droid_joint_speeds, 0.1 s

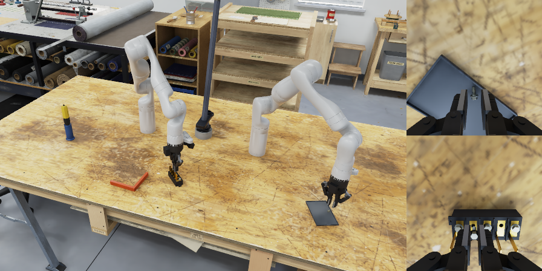R joints 25 44 -28 95 26 47 72, 424 -5 70, 0 0 -100, 70 72 0, 8. L joints -35 46 23 90 -22 48 -86, 405 722 57, 0 0 -100, 45 89 0, 16. Camera 1671 512 1078, -81 -25 -53, -31 95 3

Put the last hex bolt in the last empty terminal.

[0.00, 0.00, 0.00, 0.00, 0.00, 0.00, 0.00, 1.00, 0.06, 0.01, 0.03, 0.02, 0.00, -0.04, -0.08, 0.81]
